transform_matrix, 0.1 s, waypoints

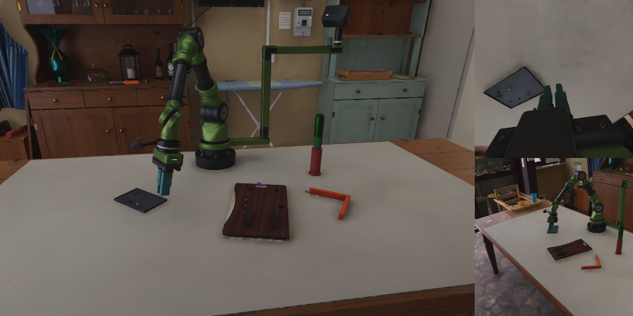R 378 -187 73, 13 -18 -98, 88 46 3, 10. Camera 1257 -93 507, -92 14 -36, 15 99 0
matrix: -0.447 0.885 0.129 0.378 0.868 0.464 -0.178 -0.187 -0.217 0.033 -0.976 0.073; gripper: 0.010

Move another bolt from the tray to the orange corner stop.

matrix: -0.423 0.899 0.115 0.362 0.878 0.438 -0.192 -0.212 -0.223 0.020 -0.975 0.070
